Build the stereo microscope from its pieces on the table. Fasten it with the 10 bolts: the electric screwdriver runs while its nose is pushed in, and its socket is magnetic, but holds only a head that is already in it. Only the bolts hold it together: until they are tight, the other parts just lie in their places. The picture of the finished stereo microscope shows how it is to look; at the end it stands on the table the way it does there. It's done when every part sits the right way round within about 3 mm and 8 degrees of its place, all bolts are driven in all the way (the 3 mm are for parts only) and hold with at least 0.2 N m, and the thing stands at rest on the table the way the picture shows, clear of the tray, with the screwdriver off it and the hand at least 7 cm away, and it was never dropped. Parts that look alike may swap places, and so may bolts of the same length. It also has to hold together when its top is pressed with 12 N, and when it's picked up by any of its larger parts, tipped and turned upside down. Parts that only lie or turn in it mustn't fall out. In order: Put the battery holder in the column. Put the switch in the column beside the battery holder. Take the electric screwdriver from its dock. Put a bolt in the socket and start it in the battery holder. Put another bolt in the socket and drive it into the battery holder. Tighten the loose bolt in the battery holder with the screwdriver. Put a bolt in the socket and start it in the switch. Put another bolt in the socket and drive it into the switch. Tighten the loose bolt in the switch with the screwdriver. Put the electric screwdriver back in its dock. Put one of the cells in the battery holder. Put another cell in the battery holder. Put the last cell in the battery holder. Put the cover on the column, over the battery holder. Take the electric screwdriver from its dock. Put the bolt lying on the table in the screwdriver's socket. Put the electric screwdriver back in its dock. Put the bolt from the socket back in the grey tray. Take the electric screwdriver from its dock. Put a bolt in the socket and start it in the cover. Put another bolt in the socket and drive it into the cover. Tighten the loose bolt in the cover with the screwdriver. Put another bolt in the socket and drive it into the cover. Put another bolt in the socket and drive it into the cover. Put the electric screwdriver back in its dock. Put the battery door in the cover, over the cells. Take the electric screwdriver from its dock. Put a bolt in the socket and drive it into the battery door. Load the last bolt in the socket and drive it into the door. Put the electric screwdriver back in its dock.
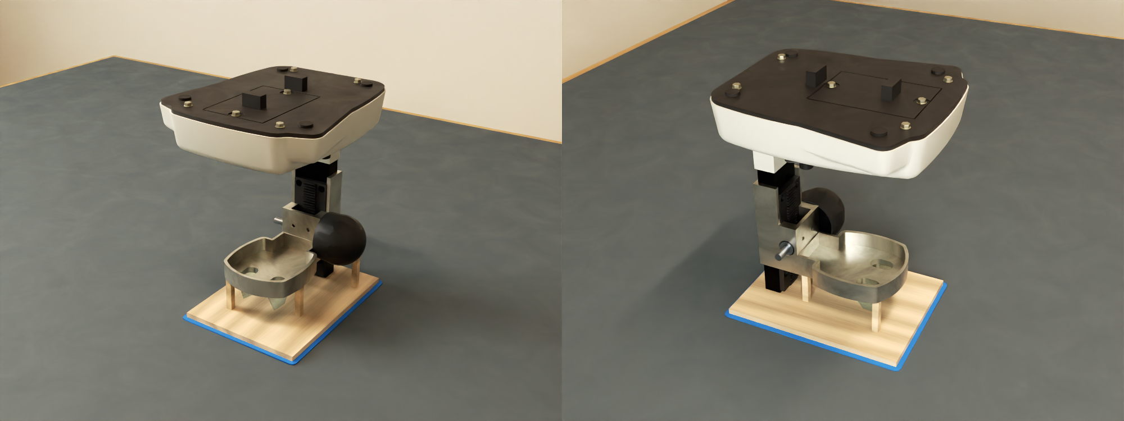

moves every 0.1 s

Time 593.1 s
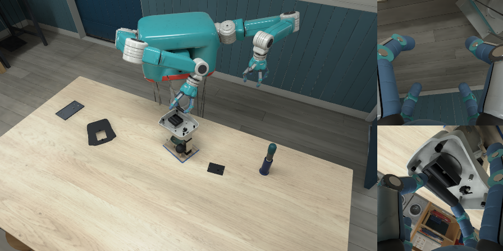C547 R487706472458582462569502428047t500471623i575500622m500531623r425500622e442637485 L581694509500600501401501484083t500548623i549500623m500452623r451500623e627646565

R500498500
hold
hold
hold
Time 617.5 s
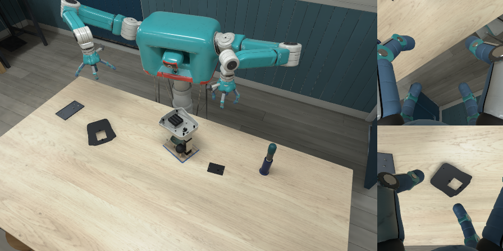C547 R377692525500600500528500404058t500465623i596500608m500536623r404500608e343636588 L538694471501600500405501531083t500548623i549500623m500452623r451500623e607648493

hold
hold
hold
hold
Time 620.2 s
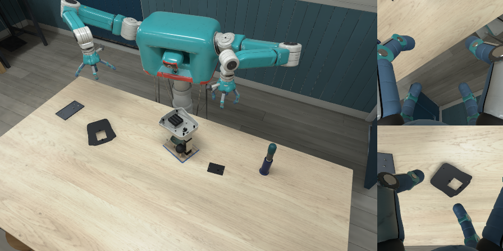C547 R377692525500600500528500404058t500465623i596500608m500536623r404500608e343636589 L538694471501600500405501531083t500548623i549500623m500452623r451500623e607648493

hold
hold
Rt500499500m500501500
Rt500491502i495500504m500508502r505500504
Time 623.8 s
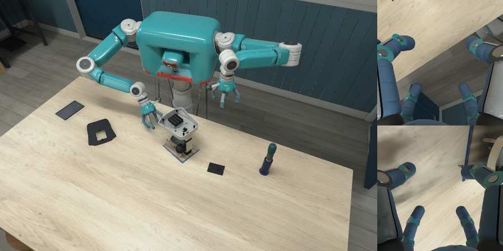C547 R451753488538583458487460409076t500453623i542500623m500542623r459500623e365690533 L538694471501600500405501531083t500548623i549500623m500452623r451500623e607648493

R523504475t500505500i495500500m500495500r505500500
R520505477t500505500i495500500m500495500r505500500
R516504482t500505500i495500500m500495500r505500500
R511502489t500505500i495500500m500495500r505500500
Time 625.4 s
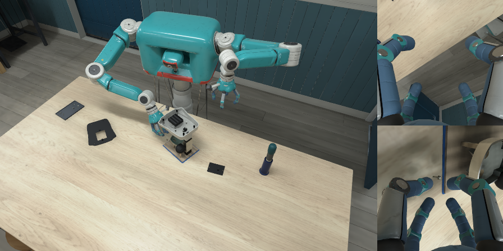C547 R462757476538583458488460409028t500479623i520500623m500520623r481500623e377692525 L538694471501600500405501531083t500548623i549500623m500452623r451500623e607648493

Rt500506500i494500500m500495500r506500500
Rt500506500i494500500m500495500r506500500
Rt500506500i494500500m500495500r506500500
Rt500506500i494500500m500495500r506500500
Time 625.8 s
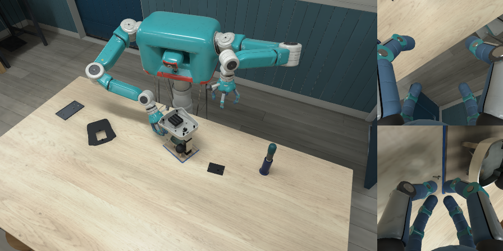C547 R462757476538583458487460409015t500486624i514500624m500515623r487500624e377692525 L538694471501600500405501531083t500548623i549500623m500452623r451500623e607648493

Rt500505500i495500500m500494500
Rt500503499i495500498m500495498r505500498
Rt500508496i488500494m500488494r512500494
Rt500501500i499500500m500498500r501500500
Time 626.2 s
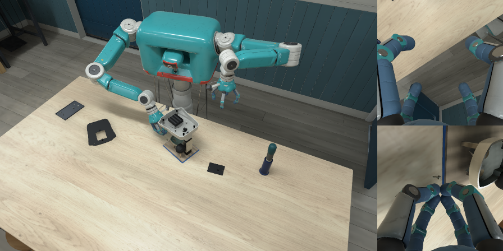C547 R462757476538583458487460409004t500492623i508500622m500509622r492500622e377692525 L538694471501600500405501531083t500548623i549500623m500452623r451500623e607648493

Rm500500501
hold
hold
hold
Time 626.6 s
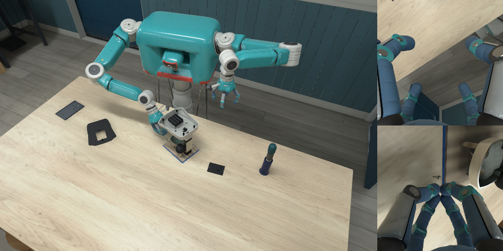C547 R462757476538583458487460409005t500491624i509500624m500509623r491500624e377692525 L538694471501600500405501531083t500548623i549500623m500452623r451500623e607648493

hold
hold
hold
hold
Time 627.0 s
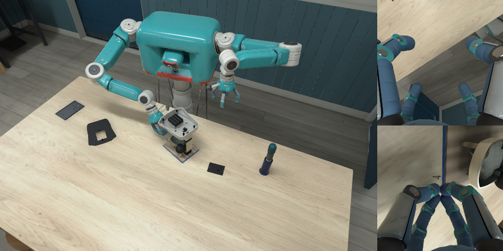C547 R462757476538583458488460409005t500491624i509500624m500509623r491500624e377692525 L538694471501600500405501531083t500548623i549500623m500452623r451500623e607648493

hold
hold
hold
hold
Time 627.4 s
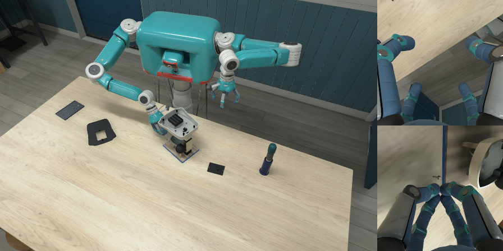C547 R462757476538583458488460409005t500491624i509500624m500509623r491500624e377692525 L538694471501600500405501531083t500548623i549500623m500452623r451500623e607648493

hold
hold
hold
hold
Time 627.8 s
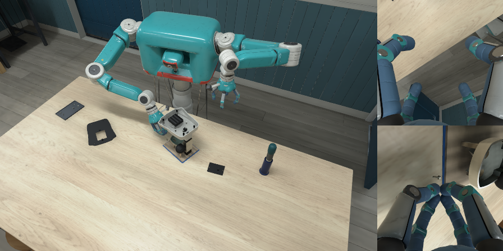C547 R462757476538583458488460409005t500491624i509500624m500509623r491500624e377692525 L538694471501600500405501531083t500548623i549500623m500452623r451500623e607648493

hold
hold
hold
hold
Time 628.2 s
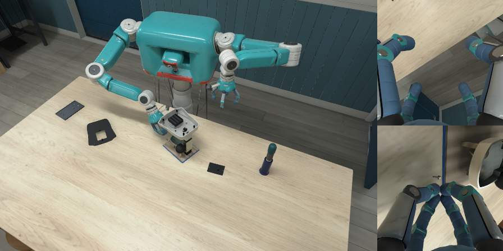C547 R462757476538583458488460409005t500491624i509500624m500509623r491500624e377692525 L538694471501600500405501531083t500548623i549500623m500452623r451500623e607648493

hold
hold
hold
hold
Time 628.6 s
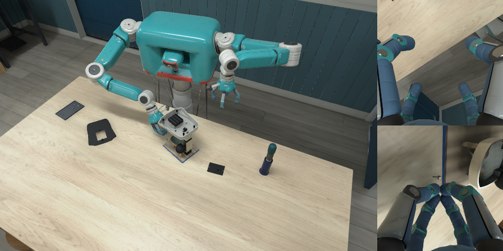C547 R462757476538583458488460409005t500491624i509500624m500509623r491500624e377692525 L538694471501600500405501531083t500548623i549500623m500452623r451500623e607648493

hold
hold
hold
hold
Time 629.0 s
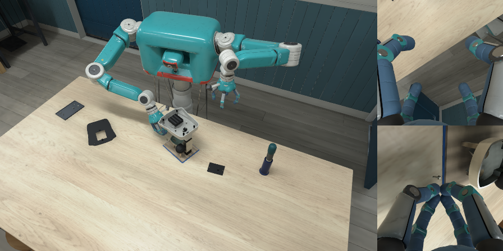C547 R462757476538583458488460409005t500491624i509500624m500509623r491500624e377692525 L538694471501600500405501531083t500548623i549500623m500452623r451500623e607648493

hold
hold
hold
hold
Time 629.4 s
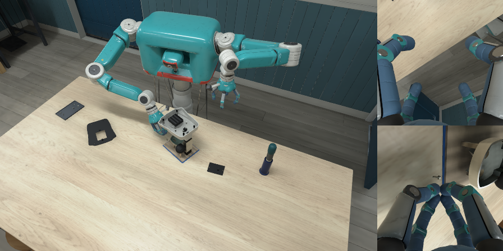C547 R462757476538583458488460409005t500491624i509500624m500509623r491500624e377692525 L538694471501600500405501531083t500548623i549500623m500452623r451500623e607648493

hold
R501499499
R504503496
R507507493
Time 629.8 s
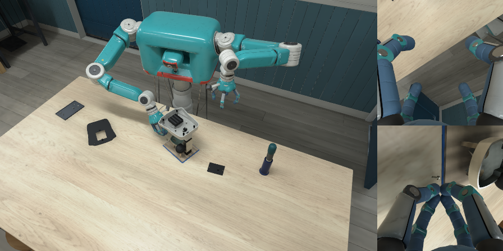C547 R462757476538583458487460409005t500491624i509500624m500509623r491500624e378693524 L538694471501600500405501531083t500548623i549500623m500452623r451500623e607648493

R508509491
R507507492
R504503496
hold
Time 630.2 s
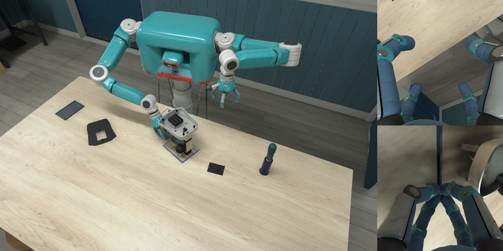C547 R465761472538583458488460409005t500491624i509500624m500509623r491500624e382695523 L538694471501600500405501531083t500548623i549500623m500452623r451500623e607648493

hold
hold
hold
R502499500
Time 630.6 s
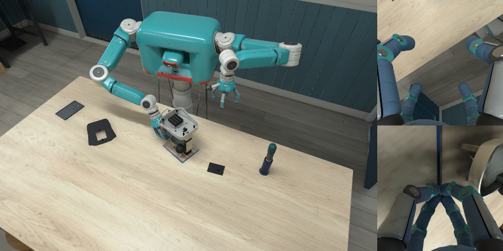C547 R465761472538583458488460409005t500491624i509500624m500509623r491500624e382695523 L538694471501600500405501531083t500548623i549500623m500452623r451500623e607648493

R503500498
R503500498
R503499498
R503499497
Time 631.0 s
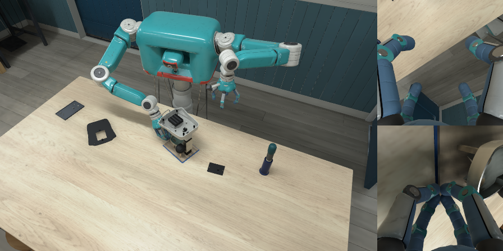C547 R466762471538583458488460409005t500491624i509500624m500509623r491500624e383695522 L538694471501600500405501531083t500548623i549500623m500452623r451500623e607648493

R503499497
R502499498
hold
hold
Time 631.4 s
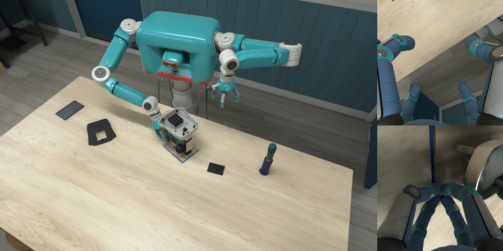C547 R467762470538583458488460409005t500491624i509500624m500509623r491500624e384695522 L538694471501600500405501531083t500548623i549500623m500452623r451500623e607648493

hold
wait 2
R501500501
R501501501
R501502501
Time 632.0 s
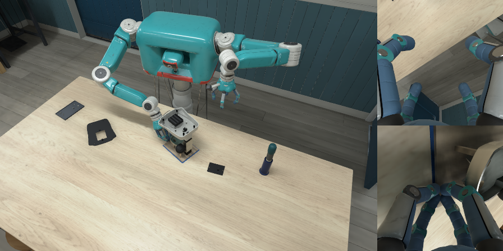C547 R467763470538583458488460409005t500491624i509500624m500509623r491500624e385695522 L538694471501600500405501531083t500548623i549500623m500452623r451500623e607648493

R500502501
R500501500
R500501500
R500501501
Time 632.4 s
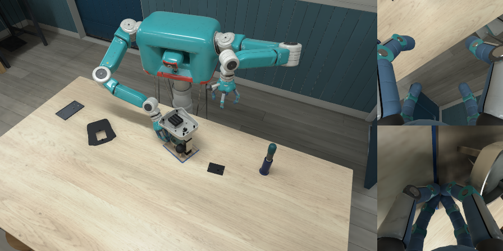C547 R467764470538583458487460409005t500491624i509500624m500509623r491500624e385696522 L538694471501600500405501531083t500548623i549500623m500452623r451500623e607648493

R501501501
R500498500
R500498500t500499500
hold
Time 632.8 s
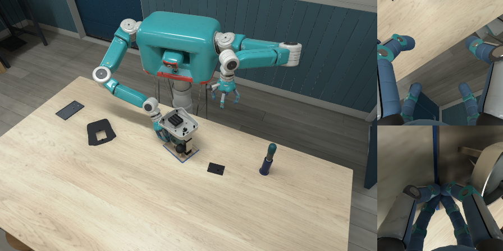C547 R467764470538583458488460409004t500492623i509500624m500509623r491500624e385696522 L538694471501600500405501531083t500548623i549500623m500452623r451500623e607648493

hold
hold
hold
hold
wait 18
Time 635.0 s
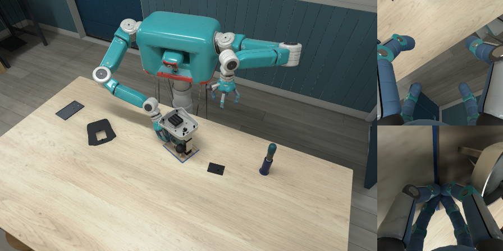C547 R467764470538583458488460409005t500491623i509500624m500509623r491500624e385696522 L538694471501600500405501531083t500548623i549500623m500452623r451500623e607648493

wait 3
R500498501
R499498502
R497499504
R496499505
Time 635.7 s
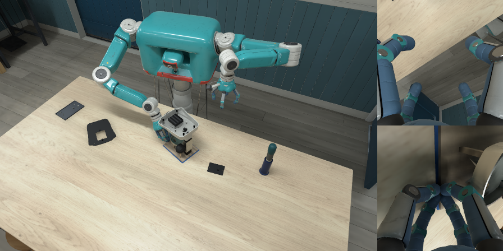C547 R467764471538582458488460409005t500491623i509500624m500509623r491500624e385696522 L538694471501600500405501531083t500548623i549500623m500452623r451500623e607648493

R496498505
R496498506
R496498506
R495499506
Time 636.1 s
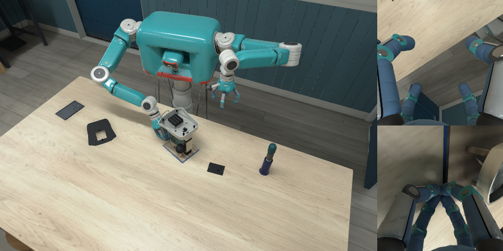C547 R465764473538583458488460409005t500491623i509500624m500509623r491500624e382697524 L538694471501600500405501531083t500548623i549500623m500452623r451500623e607648493

R494499507
R494499508
R493499507
R492499508
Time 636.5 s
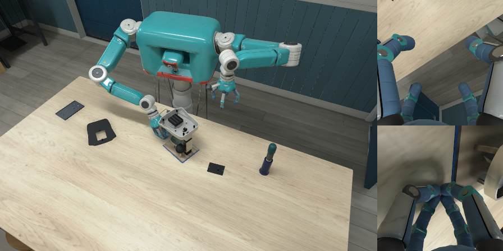C547 R463764475538582458487460409004t500492623i509500624m500509623r491500624e379697526 L538694471501600500405501531083t500548623i549500623m500452623r451500623e607648493

R491499510
R490499511
R491499512
R490499512
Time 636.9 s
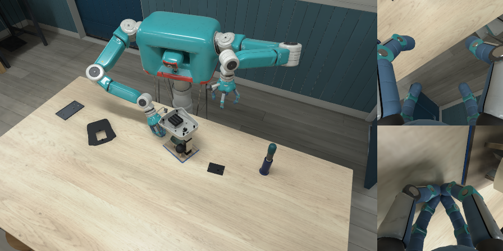C547 R458764480538582458487460409004t500492623i509500624m500509623r492500624e374697529 L538694471501600500405501531083t500548623i549500623m500452623r451500623e607648493

R490500512
R489500511
R489499512
R489499513t500498501r499500499
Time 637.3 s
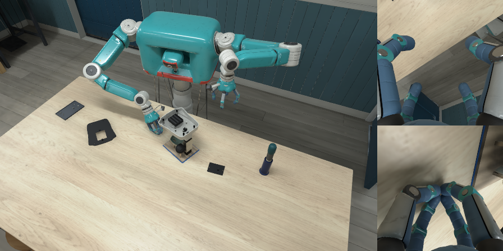C547 R454764485538582458488460409004t500492623i509500624m500509623r492500623e370697532 L538694471501600501405501531083t500548623i549500623m500452623r451500623e607648493

R489498513
R489498512
R489498512t500498501
R490498512r500500501
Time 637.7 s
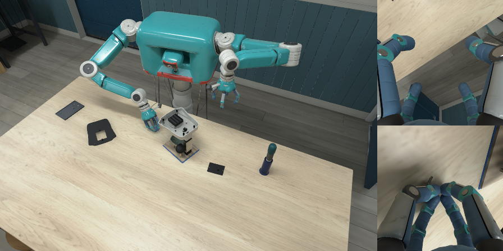C547 R449764490538583458487460409005t500491623i509500624m500509623r491500623e364697537 L538694471501600501405501531083t500548623i549500623m500452623r451500623e607648493

R490499513
R490498512
R492497510r501500500
R496496505
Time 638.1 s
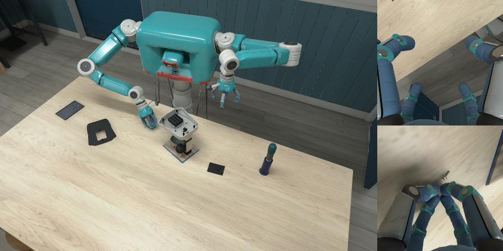C547 R444764495538583458487460409005t500490623i509500624m500509623r491500624e360696541 L538694471501600500405501531083t500548623i549500623m500452623r451500623e607648493

R500493501
R501490500t500501500
R500487502
R496483506
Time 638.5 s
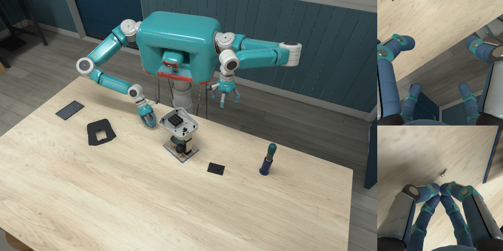C547 R444761495538583458488460409005t500491624i509500624m500509623r491500623e359694541 L538694471501600501405501531083t500548623i549500623m500452623r451500623e607648493

R492479509
R491480510
R492482509
R495488506
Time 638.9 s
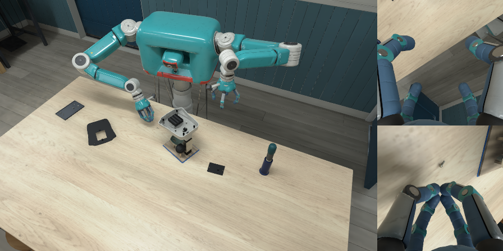C547 R441753499538582458487460409005t500491624i509500624m500509623r491500623e355688544 L538694471501600500405501531083t500548623i549500623m500452623r451500623e607648493

hold
hold
hold
hold
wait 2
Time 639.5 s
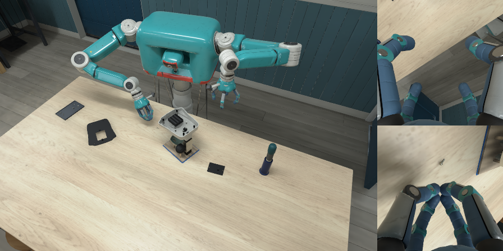C547 R440752499538583458488460409005t500491624i509500624m500509623r491500624e354688544 L538694471501600500405501531083t500548623i549500623m500452623r451500623e607648493

hold
hold
hold
hold
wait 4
